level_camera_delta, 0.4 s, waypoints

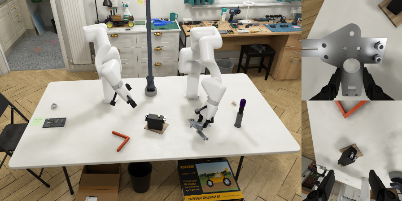R -141 953 1330, 46 89 3, -48 22 85, 75. L 322 1083 1281, -33 93 -15, -43 -1 90, 48. Camera 1938, -1 58 82, 100 2 0

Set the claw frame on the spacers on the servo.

R531485500480465483499 L488461512513474532488
